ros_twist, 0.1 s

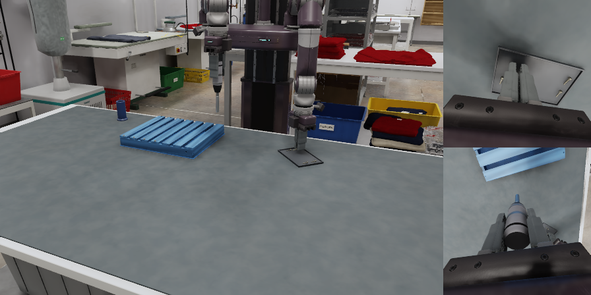R 473 6 284, 0 -1 -100, -100 9 0, 33. L 377 285 26, 0 0 -100, 67 74 0, 7. Base. Camera 1628 515 532, -85 -36 -38, -39 92 0

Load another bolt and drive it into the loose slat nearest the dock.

right_twist: {linear: {x: 0.000, y: 0.000, z: 0.000}, angular: {x: 0.00, y: 0.00, z: 0.00}}
right_gripper: {position: 0.000}
left_twist: {linear: {x: 0.039, y: 0.056, z: 0.002}, angular: {x: -0.01, y: 0.01, z: 0.22}}
left_gripper: {position: 0.007}
cmd_vel: {linear: {x: 0.000, y: 0.000}, angular: {z: 0.00}}
